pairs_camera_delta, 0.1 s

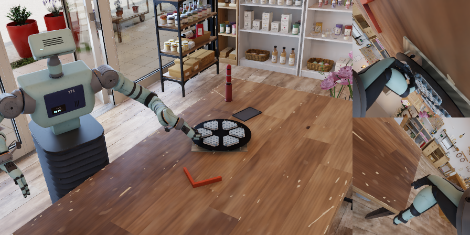R -591 270 1381, 7 88 48, 69 30 -66, 81, tips 13 -11 103, 18 87 105, 3 89 105. L 122 85 1832, 75 9 65, -46 -63 63, 0, tips 15 -35 90, 16 -46 91, 6 -36 57. Base. Camera 1007, -7 -87 -48

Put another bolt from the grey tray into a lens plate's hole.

R: position x=+0 y=+0 z=+0 thumb thumb_x=+0 thumb_y=+0 thumb_z=+0 index index_x=+0 index_y=+1 index_z=-1 middle middle_x=+0 middle_y=+0 middle_z=+0 | L: position x=+0 y=+0 z=+0 grip=+1 thumb thumb_x=+1 thumb_y=-2 thumb_z=-2 index index_x=+0 index_y=+2 index_z=-1 middle middle_x=+0 middle_y=+0 middle_z=+0
